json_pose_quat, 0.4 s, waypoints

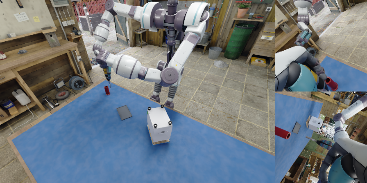R 461 -561 282, 96 17 -20, -16 99 5, 0, tips 25 50 133, 28 65 134, 9 55 81. L 521 -287 271, -2 -2 -100, 46 89 -3, 25, tips 22 -34 153, 34 -76 154, 8 -83 154. Base. Camera 1087 481 843, -60 -49 -64, -60 80 -5
{"right": {"position": [0.461, -0.561, 0.282], "rotation": [0.629, -0.047, 0.773, 0.072], "gripper": 0.000, "thumb": [0.025, 0.050, 0.133], "index": [0.028, 0.065, 0.134], "middle": [0.009, 0.055, 0.081]}, "left": {"position": [0.521, -0.287, 0.271], "rotation": [0.006, -0.236, -0.972, 0.013], "gripper": 0.025, "thumb": [0.022, -0.034, 0.153], "index": [0.034, -0.076, 0.154], "middle": [0.008, -0.083, 0.154]}, "base": [0.000, 0.000, 0.000]}

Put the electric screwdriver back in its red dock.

{"right": {"position": [0.459, -0.630, 0.301], "rotation": [0.634, 0.005, 0.772, 0.030], "gripper": 0.001, "thumb": [0.025, 0.052, 0.132], "index": [0.028, 0.064, 0.134]}, "left": {"position": [0.495, -0.374, 0.253], "rotation": [0.010, -0.334, -0.942, 0.014], "gripper": 0.010, "thumb": [0.023, -0.065, 0.142], "index": [0.032, -0.067, 0.151], "middle": [0.008, -0.061, 0.144]}}
